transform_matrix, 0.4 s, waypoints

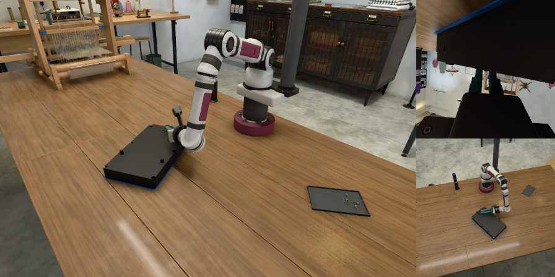R 334 -125 58, -27 -91 -32, 96 -28 0, 10. Camera 803 615 538, -57 -64 -52, -75 66 1
matrix: 0.091 0.959 -0.270 0.334 0.304 -0.285 -0.909 -0.125 -0.948 0.001 -0.317 0.058; gripper: 0.010

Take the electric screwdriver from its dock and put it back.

matrix: 0.095 0.959 -0.265 0.330 0.311 -0.282 -0.908 -0.115 -0.946 0.003 -0.325 0.097; gripper: 0.050
